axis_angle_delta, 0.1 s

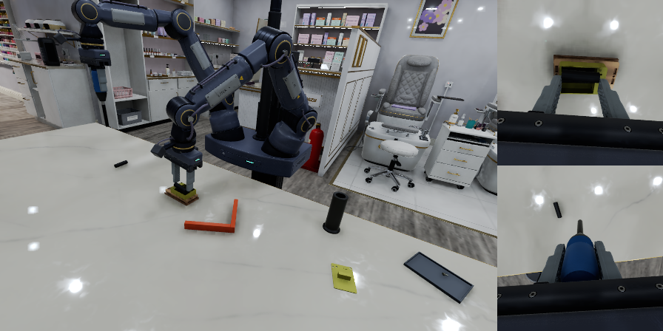R 502 -390 1042, 0 0 -100, -6 -100 0, 37. L 530 27 819, -5 -11 -99, -5 -99 11, 48. Base. Camera 978 500 1192, -79 -44 -43, -52 85 8

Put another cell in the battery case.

right position: 0.0 0.0 0.1; rotation: -0.34 -0.75 0.57 0.1; gripper: 0.0
left position: 0.0 0.1 -0.5; rotation: 0.96 0.28 0.00 0.6; gripper: 4.2
base: 0.0 0.0 0.0
